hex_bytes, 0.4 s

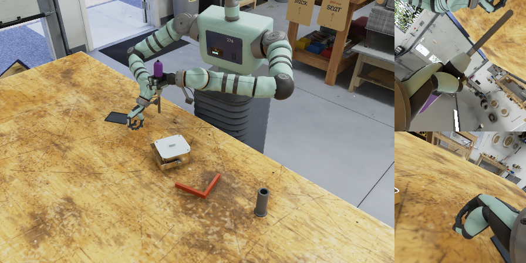R -278 992 1297, 12 93 -34, -91 -3 -42, 0, tips 15 33 90, 16 44 92, 6 37 59. L -188 661 1135, -87 6 -48, 48 1 -88, 0, tips 31 -55 86, 17 -30 60, 4 -29 59. Base. Camera 1026, 0 61 79, 100 0 0

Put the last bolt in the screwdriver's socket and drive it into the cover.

95A80E63384BA877F2FFF800800800800800800800800800800800800800800800FFF7F17FF7FC800800800800800800800800800
